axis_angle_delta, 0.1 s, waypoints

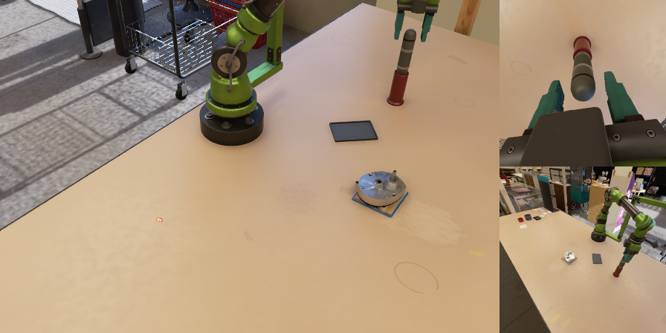R 279 392 209, 0 0 -100, -87 -49 0, 56. Camera 749 -820 841, -48 57 -66, 77 64 0

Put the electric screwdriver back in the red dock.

position: 0.0 -0.1 3.1; rotation: -0.39 -0.24 0.89 0.8
